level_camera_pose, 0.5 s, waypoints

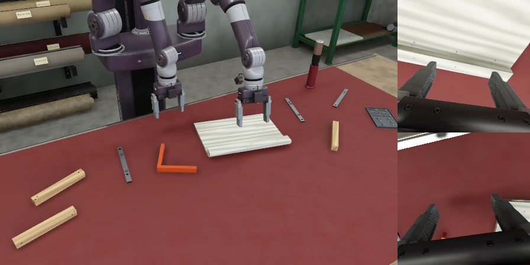R -108 710 1140, 0 100 0, 88 0 48, 94. L 202 682 1036, 7 97 -23, 95 0 30, 94. Base. Camera 1543, 1 58 81, 100 -1 0
R473677535500600500588500548094 L550670509507597477595500530094 B500500500

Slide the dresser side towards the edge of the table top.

L550672494508595471596500526094
